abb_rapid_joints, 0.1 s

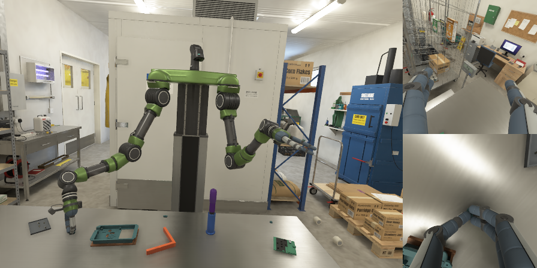R joints 43 24 58 41 -78 92, 522 -535 781, 0 0 -100, -79 -61 0, 0, tips 0 -7 144, 12 7 146, -12 8 146. L joints 25 15 126 30 -61 91, 637 463 1252, 75 60 -29, 66 -73 19, 126, tips 0 75 146, 12 -74 147, -12 -74 147. Torso joints 673. Base. Camera 1473 0 1433, -98 5 -17, 4 100 6
T_ROB_R: MoveAbsJ [43.0,24.5,57.6,40.6,-77.6,92.0], vmax, fine, tool0;
T_ROB_R: g_MoveTo 0.0;
T_ROB_R: Set_thumb [0.0,-7.4,144.4];
T_ROB_R: Set_index [11.5,7.2,146.0];
T_ROB_R: Set_middle [-11.5,7.6,145.8];
T_ROB_L: MoveAbsJ [25.3,14.7,126.3,29.9,-60.7,91.4], vmax, fine, tool0;
T_ROB_L: g_MoveTo 126.1;
T_ROB_L: Set_thumb [0.0,74.5,145.9];
T_ROB_L: Set_index [11.5,-74.1,146.5];
T_ROB_L: Set_middle [-11.5,-74.1,146.5];
Set_torso [673.1];
Set_base [0.0,0.0,0.0];

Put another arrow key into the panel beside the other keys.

T_ROB_R: MoveAbsJ [43.0,23.6,60.9,40.3,-79.5,93.5], vmax, fine, tool0;
T_ROB_R: Set_thumb [0.0,-6.0,144.1];
T_ROB_R: Set_index [11.5,5.5,145.4];
T_ROB_R: Set_middle [-11.5,5.1,144.9];
T_ROB_L: MoveAbsJ [25.3,14.7,126.3,30.0,-60.7,91.4], vmax, fine, tool0;
T_ROB_L: Set_thumb [0.0,75.2,145.4];
